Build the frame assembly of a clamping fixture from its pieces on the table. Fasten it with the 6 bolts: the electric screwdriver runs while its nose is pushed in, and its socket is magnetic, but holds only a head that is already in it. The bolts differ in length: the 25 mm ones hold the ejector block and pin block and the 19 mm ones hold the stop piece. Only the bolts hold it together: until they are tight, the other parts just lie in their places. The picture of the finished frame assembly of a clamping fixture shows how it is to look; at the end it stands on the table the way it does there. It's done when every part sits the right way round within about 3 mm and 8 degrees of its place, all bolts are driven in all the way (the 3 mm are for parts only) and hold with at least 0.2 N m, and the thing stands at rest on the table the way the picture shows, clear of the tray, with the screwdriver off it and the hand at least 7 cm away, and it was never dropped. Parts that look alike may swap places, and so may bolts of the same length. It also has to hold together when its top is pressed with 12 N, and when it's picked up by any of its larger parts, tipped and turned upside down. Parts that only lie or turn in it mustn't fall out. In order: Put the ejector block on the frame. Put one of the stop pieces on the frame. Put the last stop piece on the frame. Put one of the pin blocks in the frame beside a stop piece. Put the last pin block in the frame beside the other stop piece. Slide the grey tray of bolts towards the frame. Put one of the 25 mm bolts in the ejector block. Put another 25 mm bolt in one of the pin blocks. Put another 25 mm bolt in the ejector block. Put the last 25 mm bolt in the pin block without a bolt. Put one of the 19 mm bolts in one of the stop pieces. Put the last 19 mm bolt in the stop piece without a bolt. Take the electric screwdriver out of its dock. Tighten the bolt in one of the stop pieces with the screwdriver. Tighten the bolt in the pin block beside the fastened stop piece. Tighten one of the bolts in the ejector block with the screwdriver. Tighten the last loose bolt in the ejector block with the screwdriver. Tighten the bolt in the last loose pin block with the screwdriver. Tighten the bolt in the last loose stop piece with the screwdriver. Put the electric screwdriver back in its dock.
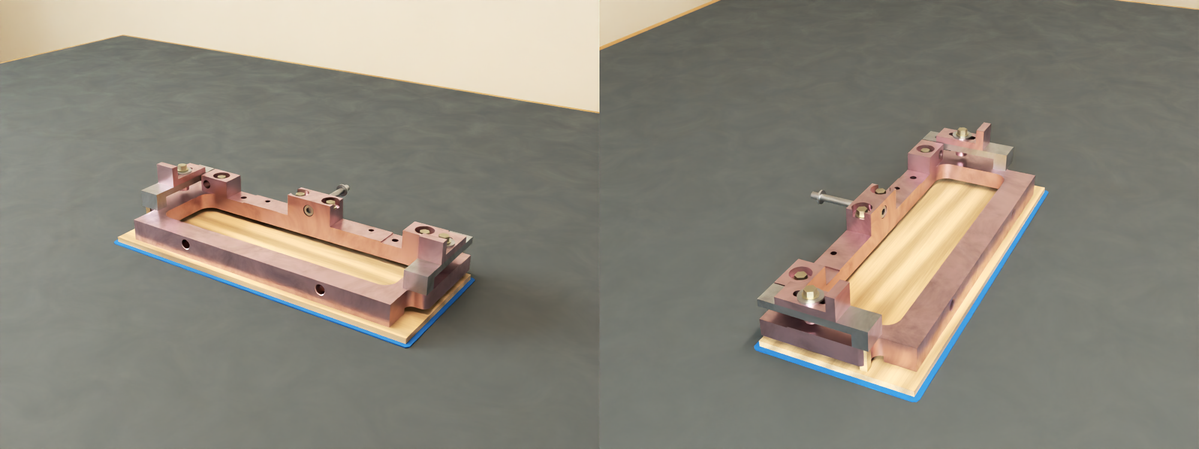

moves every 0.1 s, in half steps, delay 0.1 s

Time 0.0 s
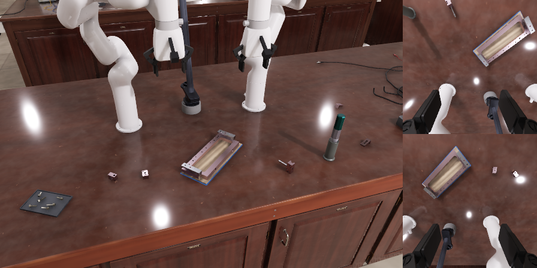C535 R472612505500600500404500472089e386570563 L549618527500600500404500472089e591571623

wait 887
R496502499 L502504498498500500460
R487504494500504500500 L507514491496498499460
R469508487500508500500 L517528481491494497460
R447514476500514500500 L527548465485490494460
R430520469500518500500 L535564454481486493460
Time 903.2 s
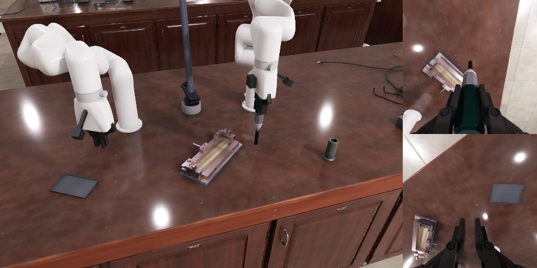C535 R421643445500600500403500524016e363593533 L549638487500600501525501403029e564569592

L391500480
L393496480
L387496481
L389496480
L391494480
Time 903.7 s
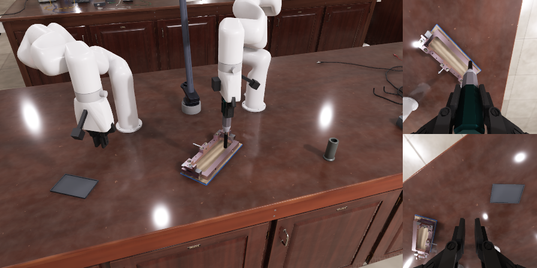C535 R421643445500600500403500524016e363593533 L519638481500600501524501403029e553574582

L391500482
L400514483
L426538484498500498500
L454558492
L479556495
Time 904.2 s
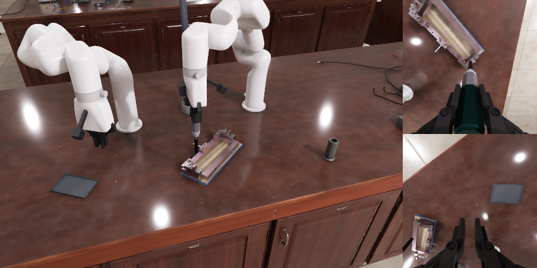C535 R421643445500600500403500524016e363593533 L493641477500600500524500403029e541584572

L496540499
L504516499
hold
L500498500
hold
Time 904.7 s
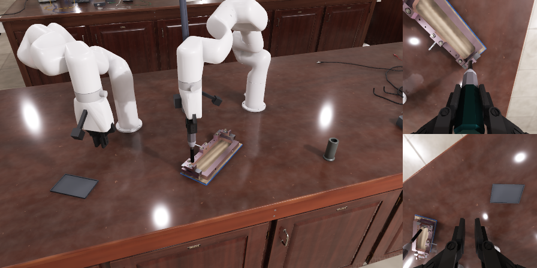C535 R420643445500600500403500524016e362593533 L490651476500600500524500403029e539585571

hold
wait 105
L494500499
L490502500
L488504500
L490504500
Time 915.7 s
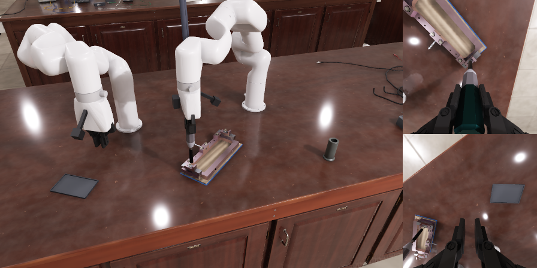C535 R421643445500600500403500524016e363593533 L489651476500600500524500403029e539585571

L492504499
L496504501
L500504500
L502504502e494500503
L502506502
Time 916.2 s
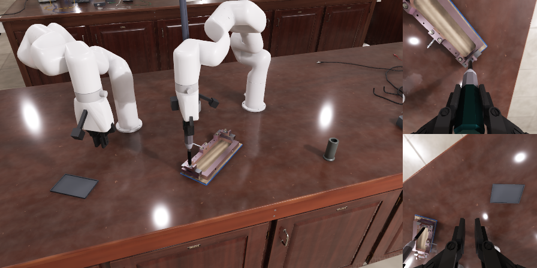C535 R421643445500600500403500524016e362593533 L488653476500600500524499403029e538586571

L503508504
L503508504
L503504504502500500500
L502506502
hold
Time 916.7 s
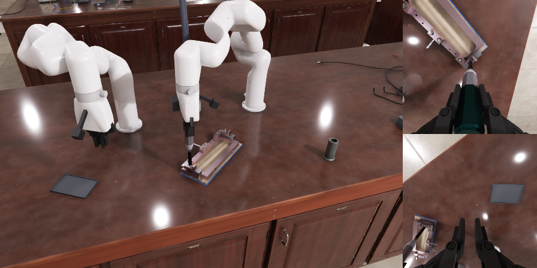C535 R421643445500600500403500524016e362593533 L488654477500600499524499403029e538585572

L501508504
L501510504
L501512504
L503514504
L503514504
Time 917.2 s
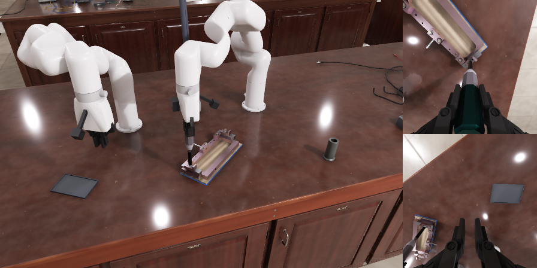C535 R421643445500600500403500524016e362593533 L488654477500600499524499403029e538585572

L502514502
hold
hold
L501514504
hold
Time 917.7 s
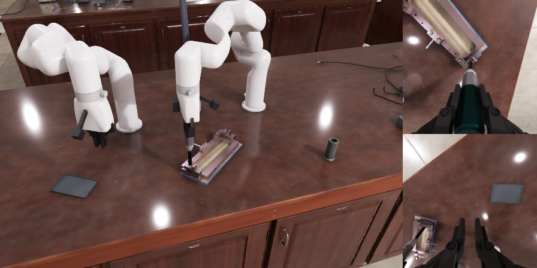C535 R421643445500600500403500524016e363593533 L488655476500600499524499403029e538585572

hold
L501514504
L501516504
hold
L503516504
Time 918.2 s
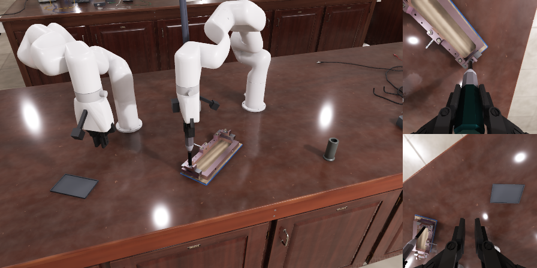C535 R421643445500600500403500524016e362593533 L488655476500600499525499403029e538585572

hold
hold
L501516504
hold
L501516506
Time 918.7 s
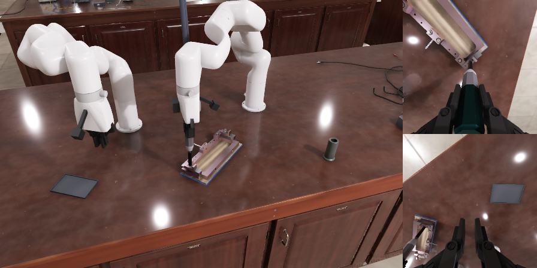C535 R421643445500600500403500524016e362593533 L488655476500600499525499403029e538585572

L501516506
hold
L501516504
hold
L501516504
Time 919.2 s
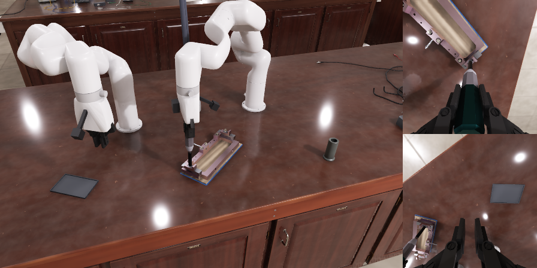C535 R421643445500600500403500524016e362593533 L488656477500600499524499403029e538585572

hold
hold
L501516504
L503518504
hold
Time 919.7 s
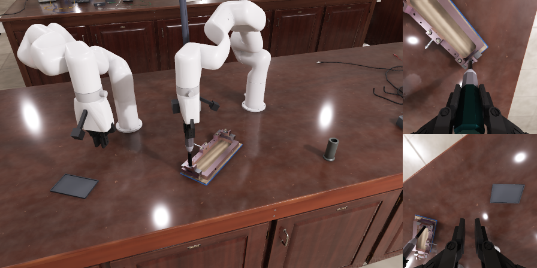C535 R421643445500600500403500524016e362593533 L488656477500600499524499403029e538585572

hold
L501518506
hold
hold
hold
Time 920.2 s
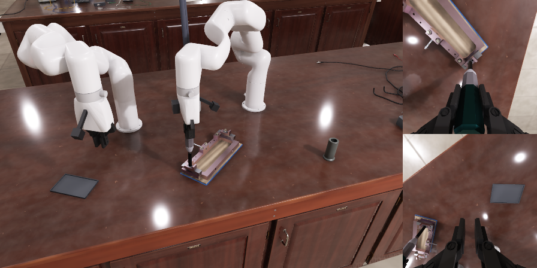C535 R421643445500600500403500524016e363593533 L488656477500600499524499403029e538585572

hold
hold
hold
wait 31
L501506504
L498486500
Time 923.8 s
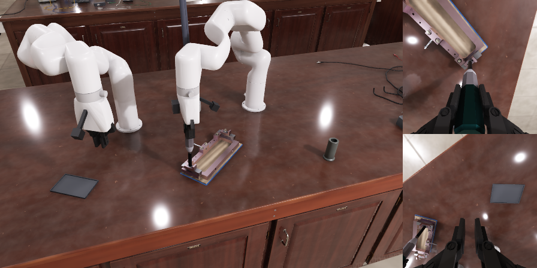C535 R421643445500600500403500524016e363593533 L488656477500600498524498403029e538585572

L498472500
L499460504
L502462522
L504486546502500502500
L503508554
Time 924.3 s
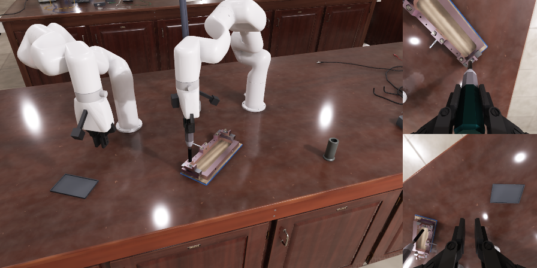C535 R421643445500600500403500524016e363593533 L489650478500600500525500403029e539585572

L504518534
L502518512
L500510502
hold
hold
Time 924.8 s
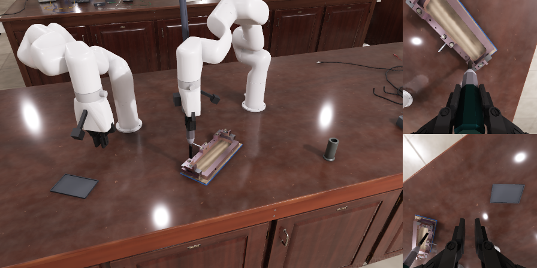C535 R421643445500600500403500524016e362593533 L489654486500600501524501403029e541580578

hold
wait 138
L496502499
L491504497
L489506498
L493504497
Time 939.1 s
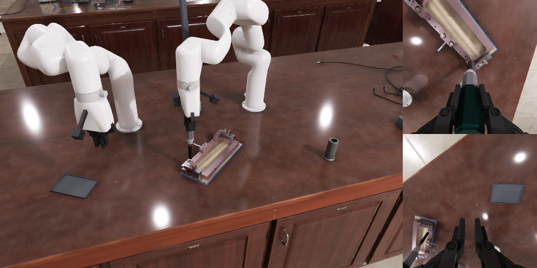C535 R421643445500600500403500524016e363593533 L488655485500600501524501403029e541580577

L496506499
L498506500
L500506500
L502504500
L502506502
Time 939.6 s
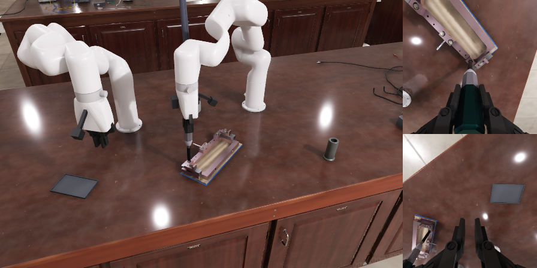C535 R421643445500600500403500524016e363593533 L487656485500600501524501403029e540581577

L502506502
L502506502
L502508502
hold
L503510504
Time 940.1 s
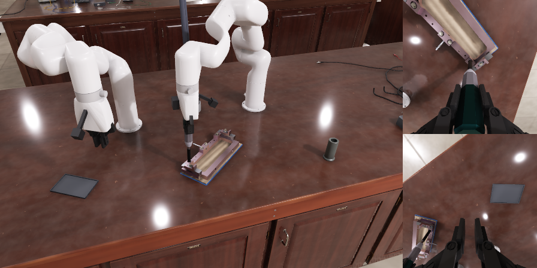C535 R421643445500600500403500524016e363593533 L487657485499600500524500403029e540581577

hold
L501510504
L501514504
L501516504
hold
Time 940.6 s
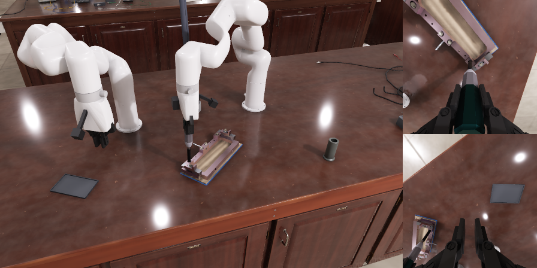C535 R421643445500600500403500524016e363593533 L487658485499600500524500403029e541580577

L502514502
hold
L502516502
L503516504
hold
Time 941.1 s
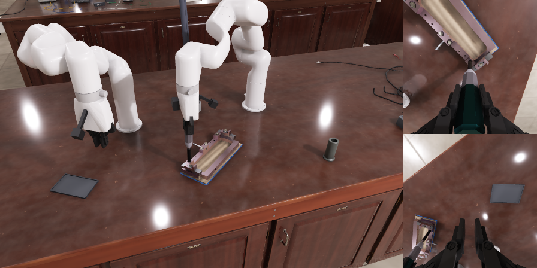C535 R421643445500600500403500524016e363593533 L487658485499600500524500403029e540581577

L503516504
hold
hold
L503516504
hold
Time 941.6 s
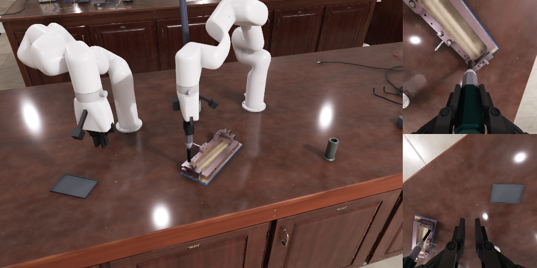C535 R421643445500600500403500524016e363593533 L487659485499600500524500403029e540581577

L503516504
L501516504
L501518504
hold
hold
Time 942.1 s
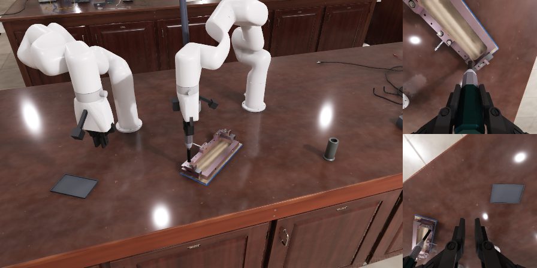C535 R421643445500600500403500524016e363593533 L487659485499600500524500403029e540581577

L503518504
hold
hold
hold
L503518504
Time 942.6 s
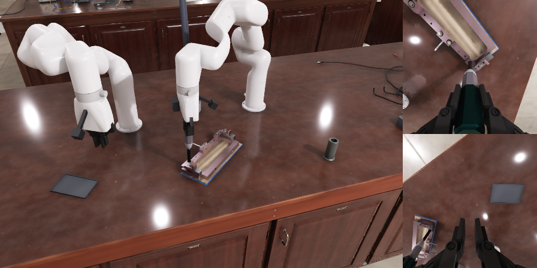C535 R421643445500600500403500524016e363593533 L487659485499600500524500403029e540581577

hold
hold
hold
L503518504
hold
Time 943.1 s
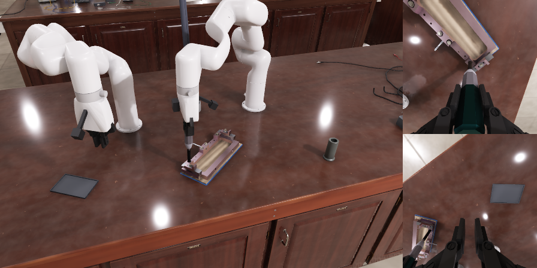C535 R421643445500600500403500524016e363593533 L487660485499600500524500403029e540581577

L501518504
L501520504
hold
hold
hold
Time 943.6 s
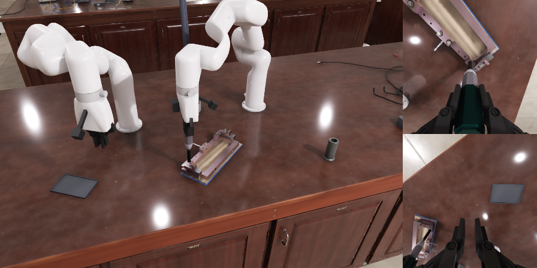C535 R421643445500600500403500524016e363593533 L487660485499600500524500403029e540581577

hold
hold
hold
hold
hold
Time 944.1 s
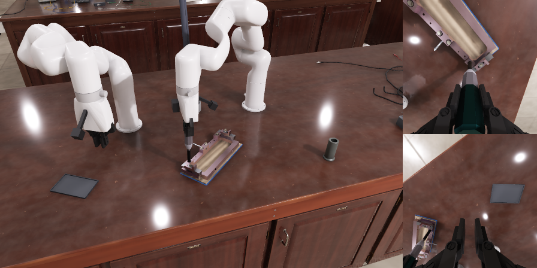C535 R421643445500600500403500524016e363593533 L487660485499600500524500403029e540581577

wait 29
L501504504
L500482500
L500470500
L502468500
L508466513
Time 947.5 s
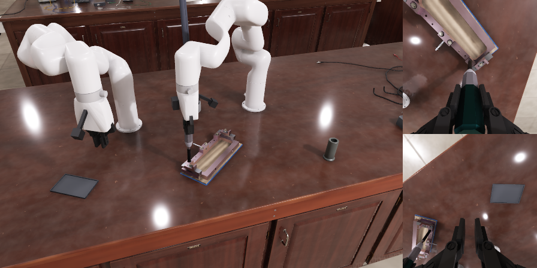C535 R421643445500600500403500524016e363593533 L487657485499600500524500403029e540581577

L524476532
L535476553
L547478563
L550488569
L546496565
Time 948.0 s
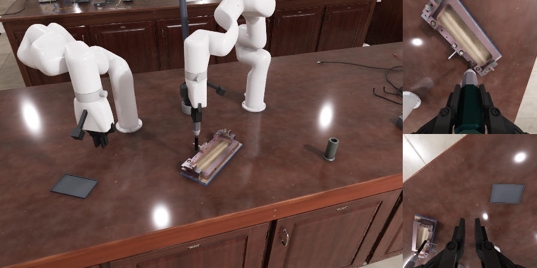C535 R420643445500600500403500524016e362593533 L496651497499600500524501403029e549573586

L532504547
L516512524
L503514508
hold
L500500498
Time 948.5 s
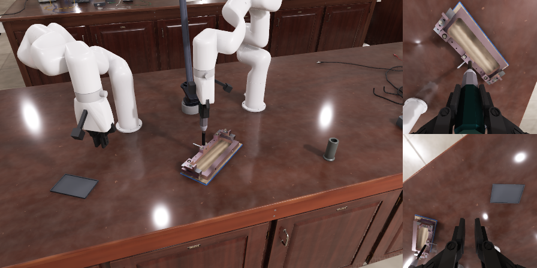C535 R421643445500600500403500524016e362593533 L502653505500600501524501403029e556569594

hold
hold
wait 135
L498498500
L495502497
L491504495
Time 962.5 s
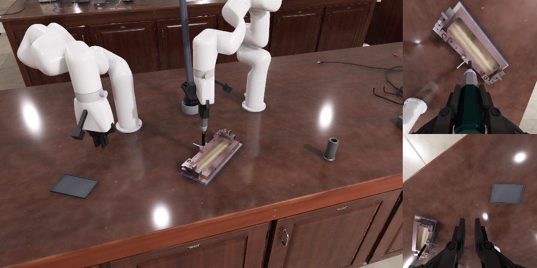C535 R421643445500600500403500524016e363593533 L501653505500600501524501403029e556569594

L491506497
L493502497
L496504499
L498506500
L500506502
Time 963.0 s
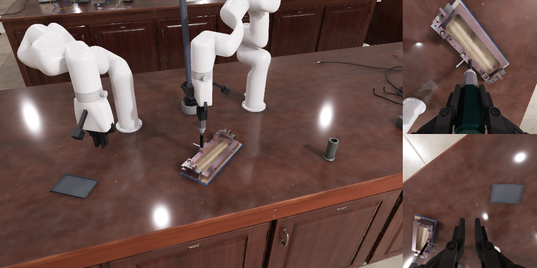C535 R421643445500600500403500524016e363593533 L500655504500600501524501403029e555570593

L502506502
L505508503
L505510503
L505512505
L505514505
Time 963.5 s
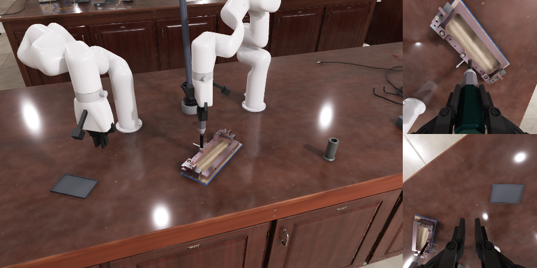C535 R421643445500600500403500524016e363593533 L500656504499600500524500403029e555570593

hold
hold
hold
L502506502
L502512502
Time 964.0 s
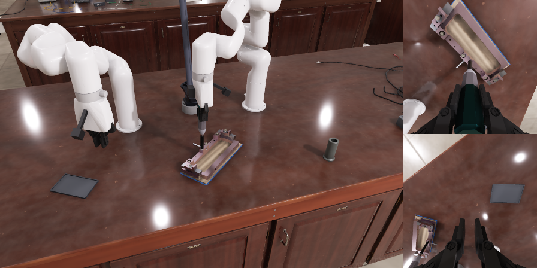C535 R421643445500600500403500524016e363593533 L500657505499600500524500403029e555569593

L502514502
hold
L503512504
hold
L503512504
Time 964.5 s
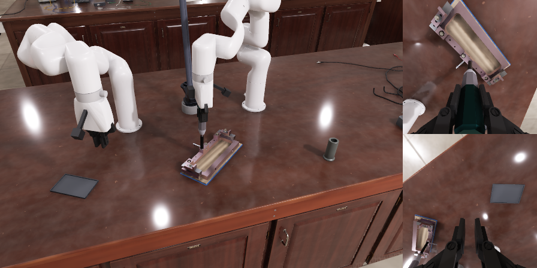C535 R421643445500600500403500524016e363593533 L500657505499600500524500403029e555570593

L503512504
L502514502
hold
hold
L503512504
